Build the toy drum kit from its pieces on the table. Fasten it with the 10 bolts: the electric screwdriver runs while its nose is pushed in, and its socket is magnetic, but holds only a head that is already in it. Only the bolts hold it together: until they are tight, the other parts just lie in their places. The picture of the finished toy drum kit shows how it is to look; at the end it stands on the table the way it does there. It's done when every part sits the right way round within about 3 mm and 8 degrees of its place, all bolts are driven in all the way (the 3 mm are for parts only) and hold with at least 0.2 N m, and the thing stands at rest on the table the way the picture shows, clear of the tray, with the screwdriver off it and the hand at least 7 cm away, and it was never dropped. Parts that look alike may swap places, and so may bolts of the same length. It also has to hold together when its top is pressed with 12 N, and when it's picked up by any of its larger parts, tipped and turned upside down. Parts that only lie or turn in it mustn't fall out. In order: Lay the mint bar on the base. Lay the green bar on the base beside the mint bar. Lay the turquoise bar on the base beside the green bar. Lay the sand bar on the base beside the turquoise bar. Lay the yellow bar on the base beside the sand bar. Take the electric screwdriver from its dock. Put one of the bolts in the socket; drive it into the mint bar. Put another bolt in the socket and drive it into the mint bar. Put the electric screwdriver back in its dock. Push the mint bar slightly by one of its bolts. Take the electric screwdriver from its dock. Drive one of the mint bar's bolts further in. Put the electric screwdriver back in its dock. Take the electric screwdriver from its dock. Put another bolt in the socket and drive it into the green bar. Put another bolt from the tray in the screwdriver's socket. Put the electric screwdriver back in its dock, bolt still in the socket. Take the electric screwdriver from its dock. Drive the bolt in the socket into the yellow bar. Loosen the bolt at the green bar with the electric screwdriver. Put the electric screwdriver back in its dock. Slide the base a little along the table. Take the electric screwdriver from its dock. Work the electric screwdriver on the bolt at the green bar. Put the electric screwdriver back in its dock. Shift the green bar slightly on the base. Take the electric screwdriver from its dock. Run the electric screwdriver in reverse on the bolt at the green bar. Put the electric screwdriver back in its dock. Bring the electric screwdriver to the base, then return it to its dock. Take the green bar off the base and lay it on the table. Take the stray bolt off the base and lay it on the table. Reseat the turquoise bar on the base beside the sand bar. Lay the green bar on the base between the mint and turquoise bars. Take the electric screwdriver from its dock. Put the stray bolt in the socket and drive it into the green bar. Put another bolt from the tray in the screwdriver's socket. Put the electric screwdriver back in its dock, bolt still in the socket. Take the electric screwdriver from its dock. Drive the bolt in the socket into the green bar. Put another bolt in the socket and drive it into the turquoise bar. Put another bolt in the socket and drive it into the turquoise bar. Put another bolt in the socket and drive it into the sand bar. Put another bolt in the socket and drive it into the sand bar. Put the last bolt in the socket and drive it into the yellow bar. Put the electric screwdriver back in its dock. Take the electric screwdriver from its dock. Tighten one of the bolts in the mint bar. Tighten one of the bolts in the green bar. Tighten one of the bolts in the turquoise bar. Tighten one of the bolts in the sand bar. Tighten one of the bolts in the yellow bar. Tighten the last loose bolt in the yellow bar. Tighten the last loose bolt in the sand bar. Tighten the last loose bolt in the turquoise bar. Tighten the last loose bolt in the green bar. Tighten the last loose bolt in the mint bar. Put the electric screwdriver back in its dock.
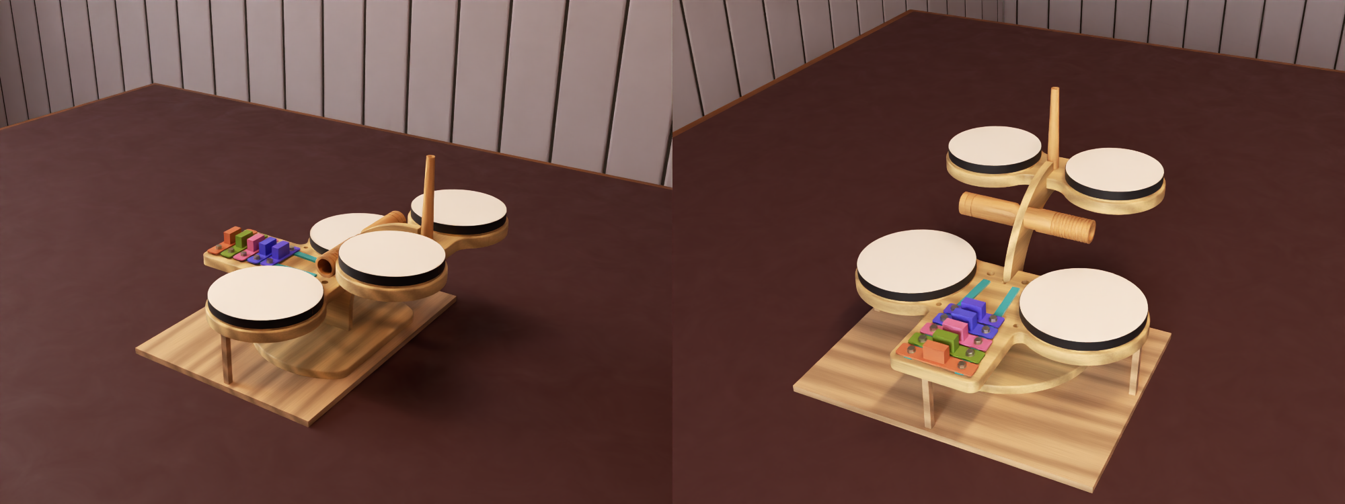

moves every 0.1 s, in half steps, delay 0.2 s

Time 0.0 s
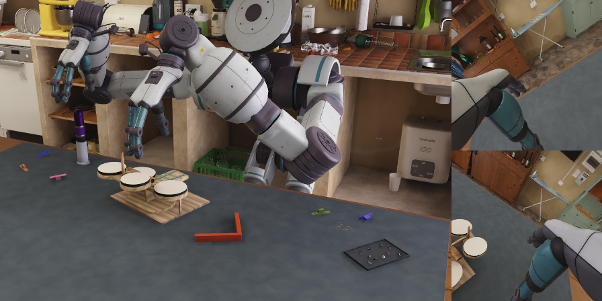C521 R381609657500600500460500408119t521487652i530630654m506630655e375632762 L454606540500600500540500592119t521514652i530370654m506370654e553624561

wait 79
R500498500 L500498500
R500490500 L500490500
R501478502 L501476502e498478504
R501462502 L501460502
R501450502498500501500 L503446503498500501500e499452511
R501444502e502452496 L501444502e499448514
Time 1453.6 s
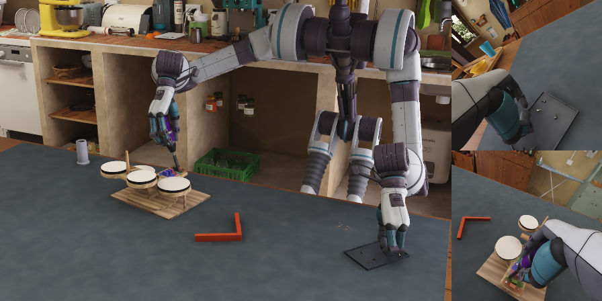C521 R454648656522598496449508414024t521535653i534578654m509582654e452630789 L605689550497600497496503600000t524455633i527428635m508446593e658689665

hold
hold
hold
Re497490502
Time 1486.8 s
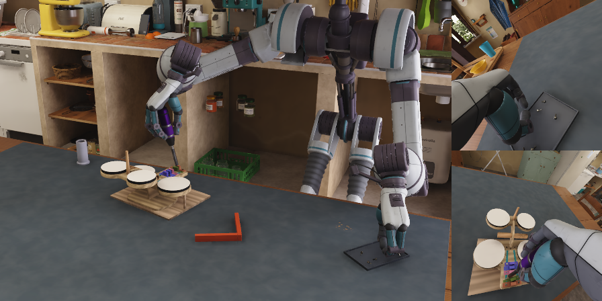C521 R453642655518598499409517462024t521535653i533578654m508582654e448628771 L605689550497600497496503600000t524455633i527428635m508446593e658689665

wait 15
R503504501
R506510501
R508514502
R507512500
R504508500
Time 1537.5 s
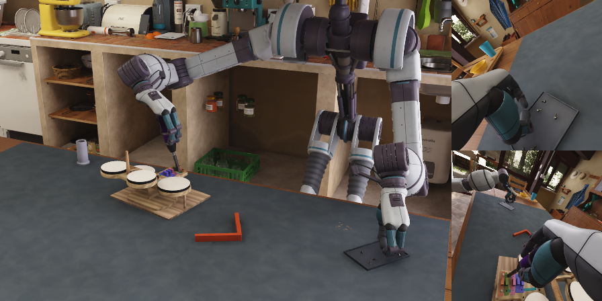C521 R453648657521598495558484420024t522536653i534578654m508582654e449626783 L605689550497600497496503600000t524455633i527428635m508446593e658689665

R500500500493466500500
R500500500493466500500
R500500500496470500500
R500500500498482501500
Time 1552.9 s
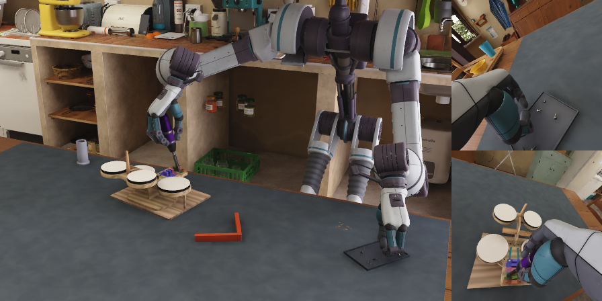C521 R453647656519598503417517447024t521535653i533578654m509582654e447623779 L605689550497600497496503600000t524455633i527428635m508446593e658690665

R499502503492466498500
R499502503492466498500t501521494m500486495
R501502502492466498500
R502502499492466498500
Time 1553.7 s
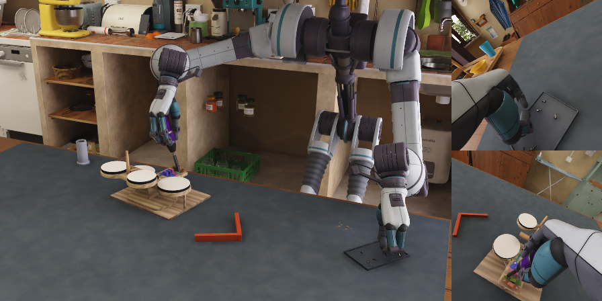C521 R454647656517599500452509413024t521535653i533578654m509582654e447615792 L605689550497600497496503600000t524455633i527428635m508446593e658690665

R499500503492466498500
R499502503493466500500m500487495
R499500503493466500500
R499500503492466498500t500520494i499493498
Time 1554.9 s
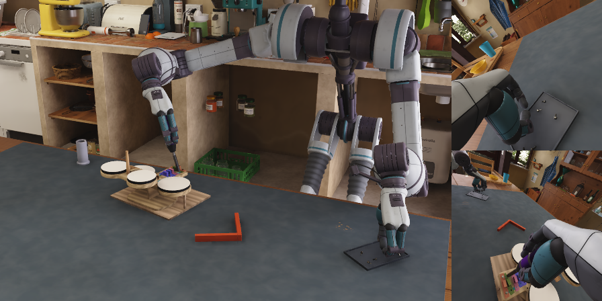C521 R454647657518598496524492403024t521535653i533578654m509582654e448619792 L605689550497600497496503600000t524455633i527428635m508446593e658690665

R498500501494466499500
R500500500493466500500
R501500502493466500500
R501500502493466500500
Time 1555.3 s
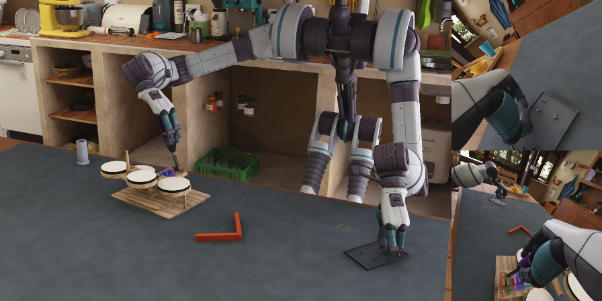C521 R453647657520598496550486414024t521535653i533578654m509582654e449625786 L605689550497600497496503600000t524455633i527428635m508446593e658690665

R500502500493466500500
R500500500493466500500
R500500500496466500500t501521494
R498500501496466500500
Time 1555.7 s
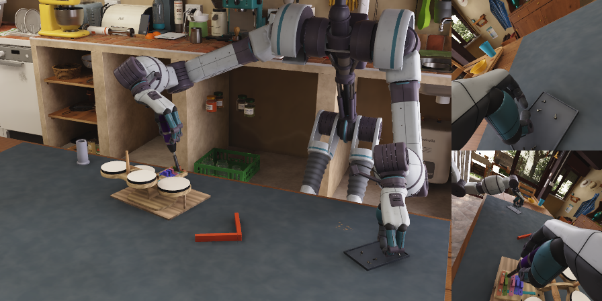C521 R453647657521598494567482428024t521535653i533578654m509582654e449629779 L605689550497600497496503600000t524455633i527428635m508446593e658690665

R500500500496474500500
hold
R500500500500496500500
hold
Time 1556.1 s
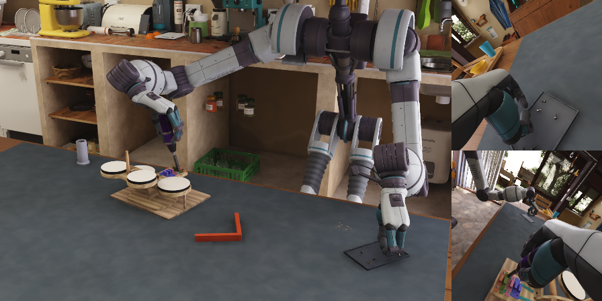C521 R453647657522597495580479444024t521535653i533578654m509582654e449631772 L605689550497600497496503600000t524455633i527428635m508446593e658690665

hold
hold
hold
Re523548476
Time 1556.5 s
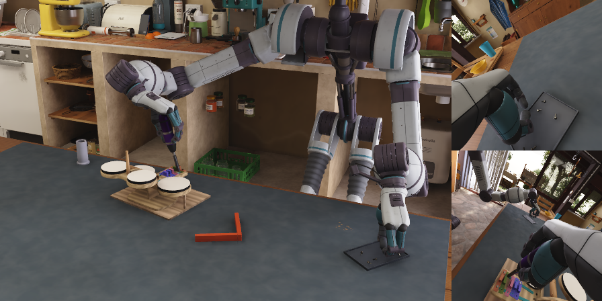C521 R453647657522597495581479445024t521535653i533578654m509582654e449631772 L605689550497600497496503600000t524455633i527428635m508446593e658690665

hold
hold
Rt500520494
hold
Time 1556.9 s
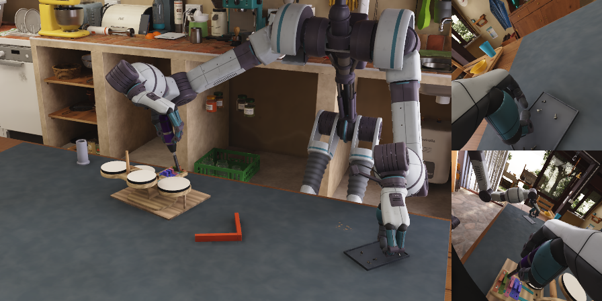C521 R453647657522597495581479445024t521535653i533578654m509582654e452637769 L605689550497600497496503600000t524455633i527428635m508446593e658689665

hold
hold
Rt501521494
hold
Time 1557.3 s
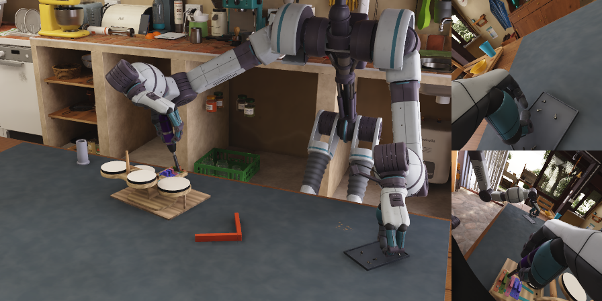C521 R453647657522597495581479445024t521535653i533578654m509582654e452637769 L605689550497600497496503600000t524455633i527428635m508446593e658689665

hold
hold
hold
R500498500502506499500
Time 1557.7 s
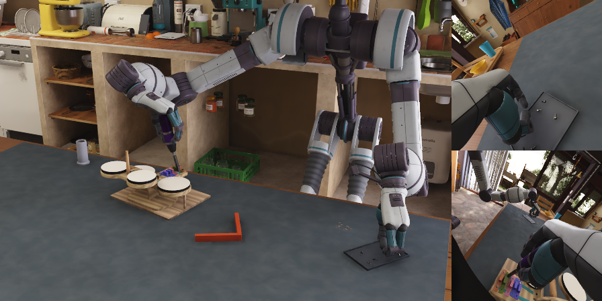C521 R453647657522597495581479445024t521535653i533578654m509582654e452637769 L605689550497600497496503600000t524455633i527428635m508446593e658689665

R500498500503510501500
R500496500500502500500
R500496500497490499500
R497496499500498500500
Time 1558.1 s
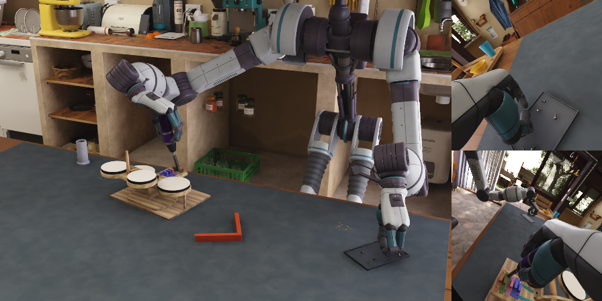C521 R453647657522598495579480442024t521535653i533578654m509582654e452637770 L605689550497600497496503600000t524455633i527428635m508446593e658689665

R500496500503510501500t501520494i499494498
R499494503500504500500
R499494503497490499500
R499494498498496501500
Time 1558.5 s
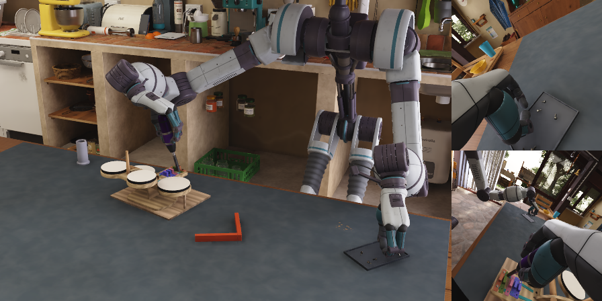C521 R453647657522598496578480441024t521535653i533578654m509582654e452637770 L605689550497600497496503600000t524455633i527428635m508446593e658689665

R502496496503510501500t501521494
R502496499503506501500
R501496502497494499500
R498496501497498499500
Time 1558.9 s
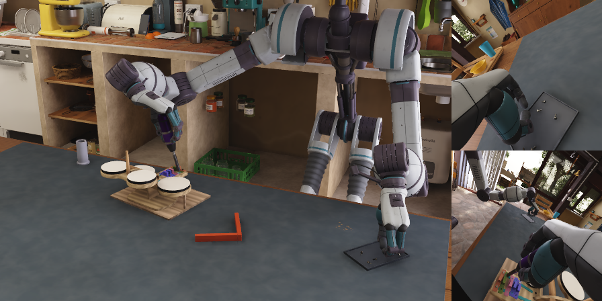C521 R453647657522598496578480441024t521535653i533578654m509582654e452637769 L605689550497600497496503600000t524455633i527428635m508446593e658689665

R500496500502508499500
R501494502503506501500
R501496502500498500500
R500498500498496501500
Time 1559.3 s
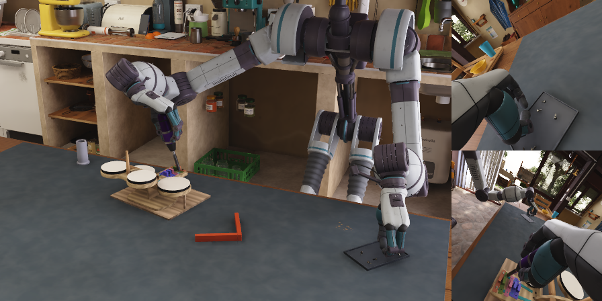C521 R453646657522597495578480440024t521535653i533578654m509582654e452637770 L605689550497600497496503600000t524455633i527428635m508446593e658689665

hold
hold
hold
Rm499486494
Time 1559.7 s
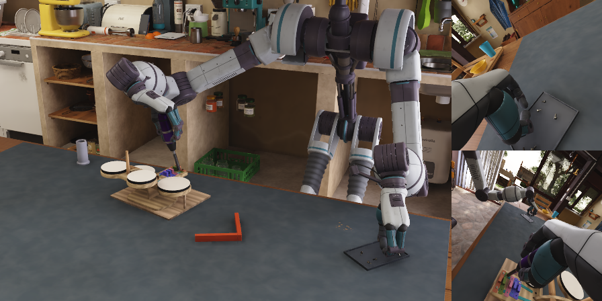C521 R453646657522598495579480442024t521535653i533578654m509582654e452637769 L605689550497600497496503600000t524455633i527428635m508446593e658689665

hold
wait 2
Rt501522493i499493498
hold
hold
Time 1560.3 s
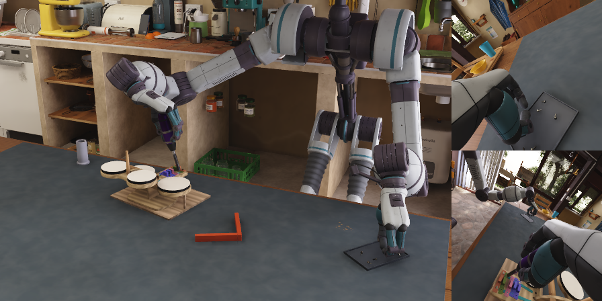C521 R453646657522598495579480442024t521535653i534578654m509582654e452637769 L605689550497600497496503600000t524455633i527428635m508446593e658689665

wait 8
R498494501502504499500
R499492503503512501500
R499490503506526501500
R501488502508538502500
R500484500510548501500
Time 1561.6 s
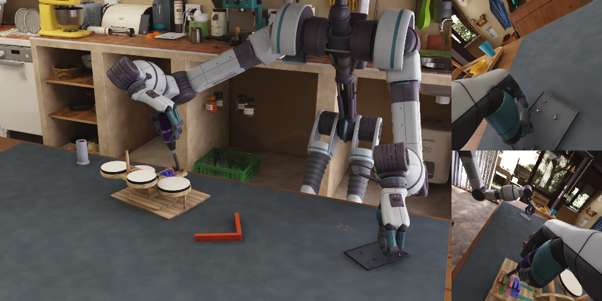C521 R453646657521598496573481434024t521535653i534578654m509582654e452636772 L605689550497600497496503600000t524455633i527428635m508446593e658689665

R500484500510552501500
R497486499510554501500
R499490498512554500500
R501492497512554500500
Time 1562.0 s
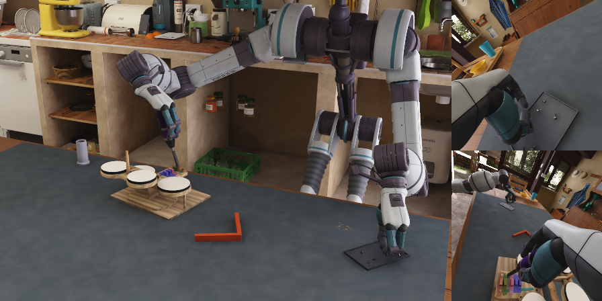C521 R452643657519598497545489411024t521535653i534578654m509582654e451631782 L605689550497600497496503600000t524455633i527428635m508446593e658689665

R501492497510556501500
R502492499510556501500
R502496499512556500500
R501496497513556502500
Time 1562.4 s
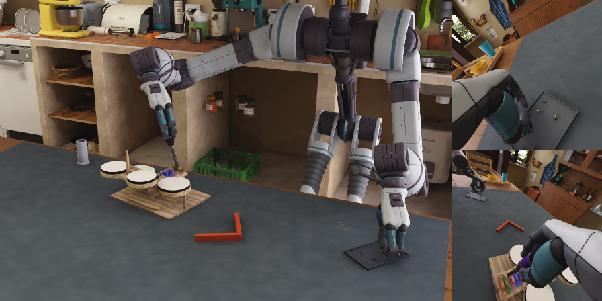C521 R452642657518598498507497400024t521535653i534578654m509582654e450625790 L605689550497600497496503600000t524455633i527428635m508446593e658689665

R501496497513554502500
R501496497511554503500
R501496497510554501500
R501496497512554500500
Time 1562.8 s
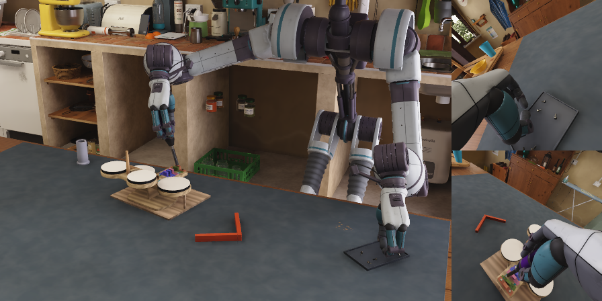C521 R452642656518598500468506406024t521535653i534578654m509582654e449621790 L605689550497600497496503600000t524455633i527428635m508446593e658689665

R501496497513554502500
R502498496513554502500
R501498494514554500500
R500498496514552500500
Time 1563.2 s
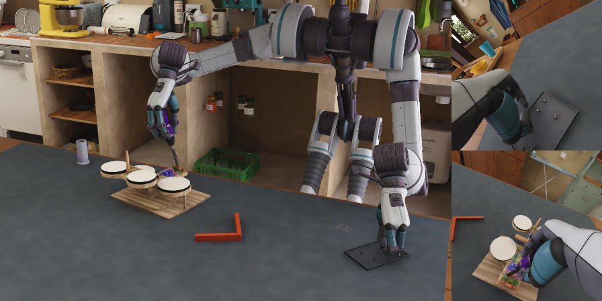C521 R453642656519598501434513426024t521535653i534578654m509582654e448624783 L605689550497600497496503600000t524455633i527428635m508446593e658689665

R501500497513550502500e499514437
R502500499511540503500e493492455
R500498500510530501500e487474471
R500496500507518500500
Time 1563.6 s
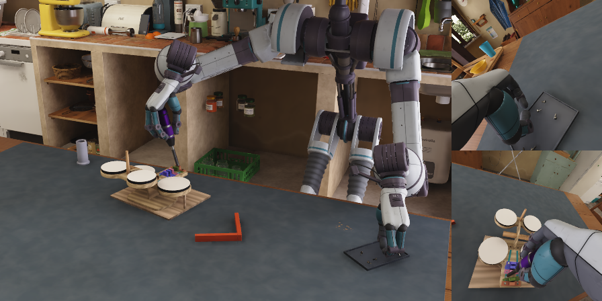C521 R453642655520598503413519455024t522535653i534578654m509582654e447626772 L605689550497600497496503600000t524455633i527428635m508446593e658689665

Re495488492
hold
hold
hold
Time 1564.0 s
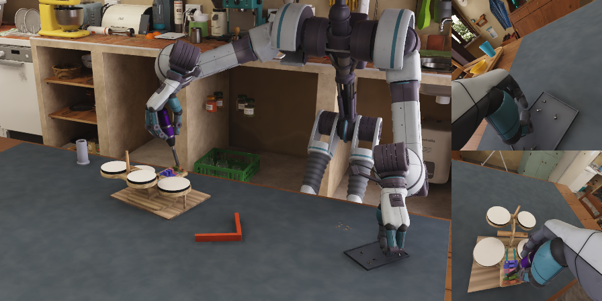C521 R452642655520598504409520463024t522535653i534578654m509582654e446623770 L605688550497600497496503600000t524455633i527428635m508446593e658689665

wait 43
R500496500
R501490502e495488503
R501484502499498503500e492476505
R502476503499492506500e490468511
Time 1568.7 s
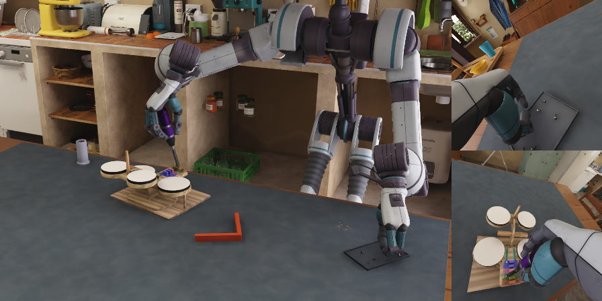C521 R453642655520598504410520462024t522535653i534578654m509582654e446622770 L605689550497600497496503600000t524455633i527428635m508446593e658689665

R506472506498484508500
R508468509497474511500
R511470514497466514500e492464540
R509472515495462515500
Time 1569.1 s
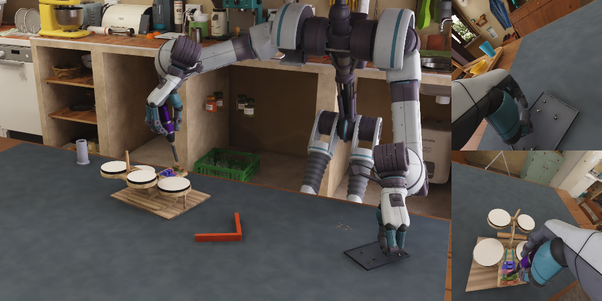C521 R453637656513599505413514452024t522535653i534578654m509582654e444616773 L605689550497600497496503600000t524455633i527428635m508446593e658689665

R509472515495462515500
R510474515495462515500
R507476512495468515500e501474544
R503482508497478511500
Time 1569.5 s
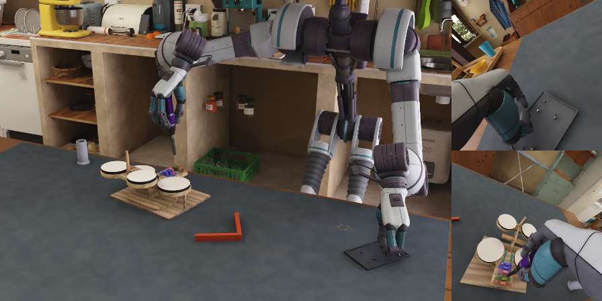C521 R454632659502600504426505433024t522535653i534578654m509582654e443608783 L605689550497600497496503600000t524455633i527428635m508446593e658689665

R502488503499486506500
hold
hold
hold
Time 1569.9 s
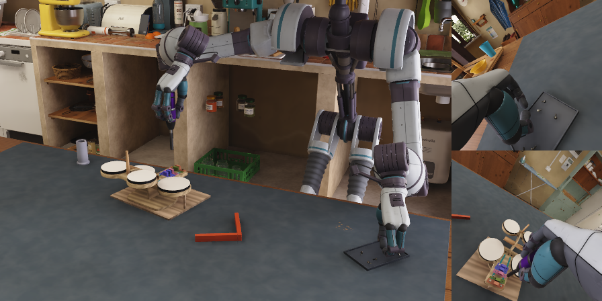C521 R455629660495600502437499422024t522535653i534578654m509582654e443606787 L605689550497600497496503600000t524455633i527428635m508446593e658689665

hold
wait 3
Re503512501
Re506530494
Re509550488
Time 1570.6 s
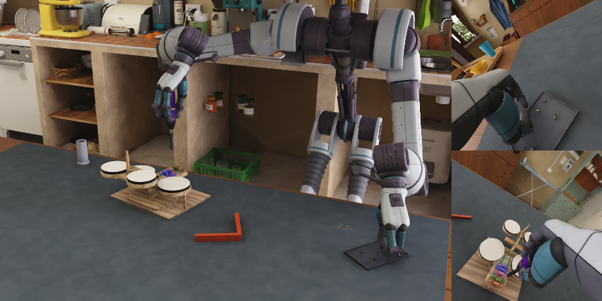C521 R455629660495600502437499422024t522535653i534578654m509582654e443606787 L605689550497600497496503600000t524455633i527428635m508446593e658689665

Re513558483
Re513562480
Re514560477
hold
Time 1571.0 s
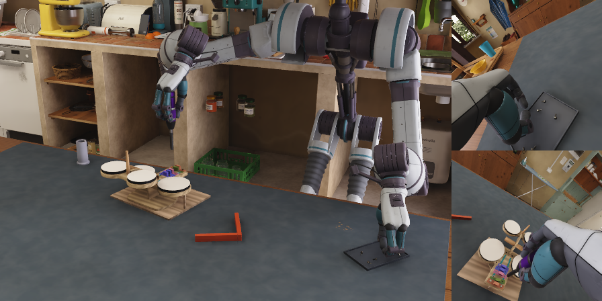C521 R455629660495600502437499422024t522535653i534578654m509582654e446616784 L605689550497600497496503600000t524455633i527428635m508446593e658689665

Re504522491
hold
hold
hold
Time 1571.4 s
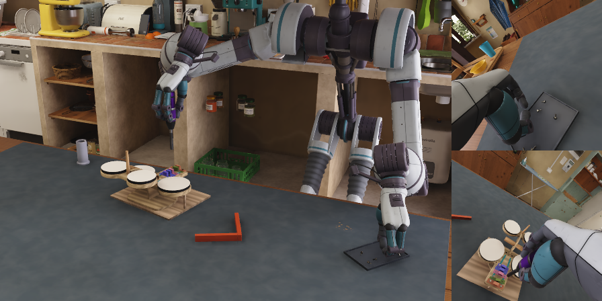C521 R455629660495600502437499422024t522535653i534578654m509582654e447622782 L605689550497600497496503600000t524455633i527428635m508446593e658689665

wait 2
R493498504
R484496512500502500500t500522494
R465496524500506500500
R446494534498510501500t500522493
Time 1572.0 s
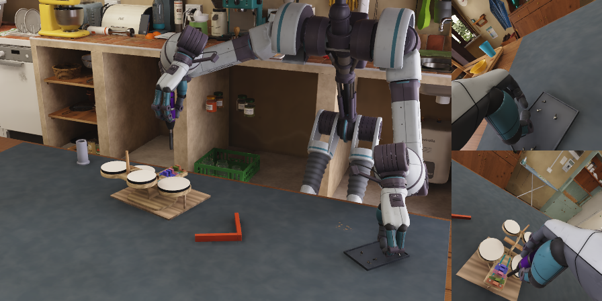C521 R453629661495600502437499423024t521535653i534578654m509582654e447621783 L605689550497600497496503600000t524455633i527428635m508446593e658689665

R429494544498512501500
R418492551500514500500t500521493m500487495
R416492554500516500500e510482555
R418496553500516500500t500521494
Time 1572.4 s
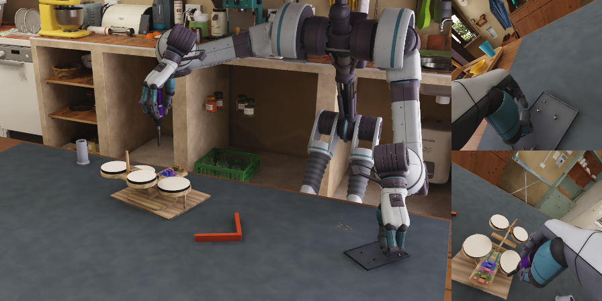C521 R439628670495600502431498428024t521535653i534578654m509582654e448612796 L605689550496600497496503600000t524455633i527428635m508446593e658689665

R416502554500516500500e518524536
R407498555501516502500t501522493m499486494
R405500556501516502500
R404498555501516502500
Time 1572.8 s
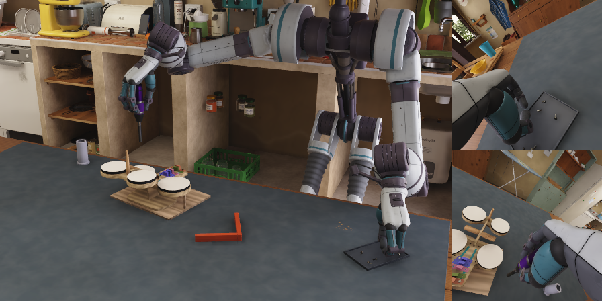C521 R419628682496600502422498438024t521535653i534578654m509582654e451616804 L605689550497600497496503600000t524455633i527428635m508446593e658690665

R404504555501516502500
R404504555501516502500
R407504555501516502500
R411504558501516502500e512524500
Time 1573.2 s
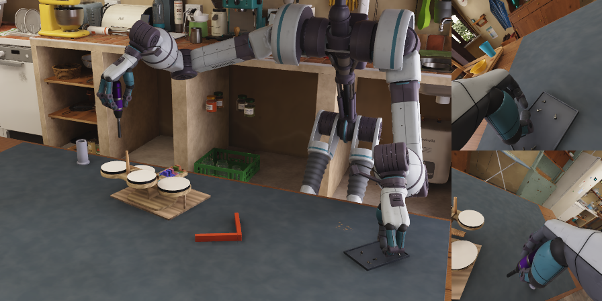C521 R401629693497600503416498446024t521535653i534578654m509582654e454621807 L605689550497600497496503600000t524455633i527428635m508446593e658690665

R415506557501516502500
R421508554501516502500
R420510552501514502500t502522493
R414512551501514502500
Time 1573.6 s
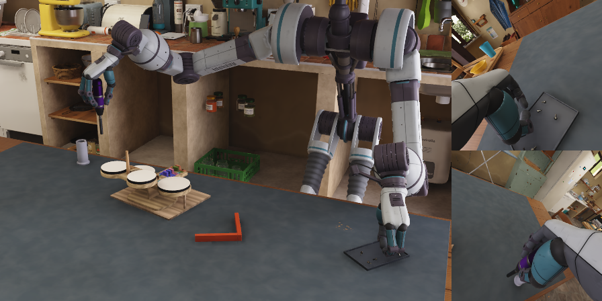C521 R383630705497600503410499456024t521535653i534578654m509582654e456624807 L605689550497600497496503600000t524455633i527428635m508446593e658689665

R421512547501514502500
R434510538501512502500
R455506526501508502500
R475500513
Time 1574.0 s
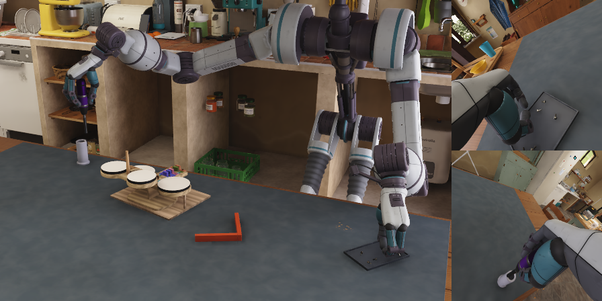C521 R365633715498600504406499465024t521535653i534578654m509582654e456623807 L605689550497600497496503600000t524455633i527428635m508446593e658689665

R492496505499502503500t502523493
R498496501
hold
R500498500501500502500
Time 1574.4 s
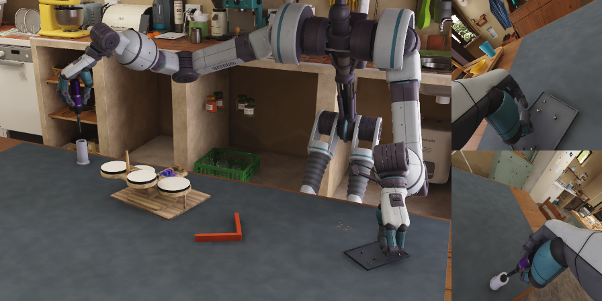C521 R363634717497600503406498466024t521535653i534578654m509582654e455623807 L605689550497600497496503600000t524455633i527428635m508446593e658689665

Rt501522493
R502496499
hold
hold
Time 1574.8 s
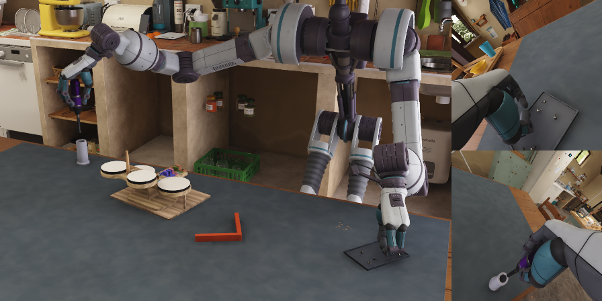C521 R363634717496600504406498466024t521535653i534578654m509582654e455623807 L605689550497600497496503600000t524455633i527428635m508446593e658689665

hold
Ri498492497
hold
Rt501523493
hold
Rt502525492m500485494
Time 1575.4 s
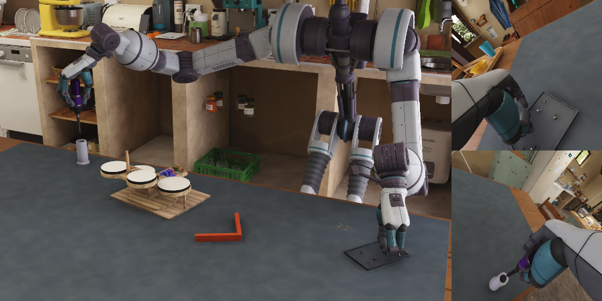C521 R363633716496600504406498466024t521535653i533578654m509582654e455623807 L605689550497600497496503600000t524455633i527428635m508446593e658689665

Ri499491497
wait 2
R500500500
R500504500
R502510499
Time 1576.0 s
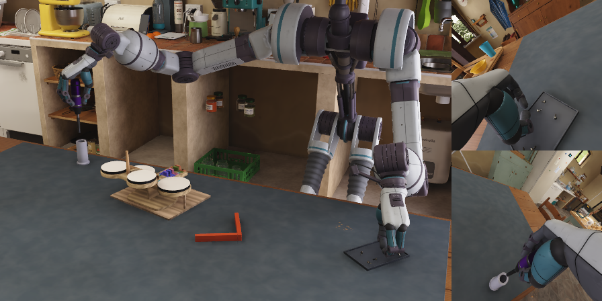C521 R363633716496600504406498466024t522535653i534578654m509582654e455623807 L605689550497600497496503600000t524455633i527428635m508446593e658689665

R502522499i498492498
R502532499
R503544498
R504550500t501524492
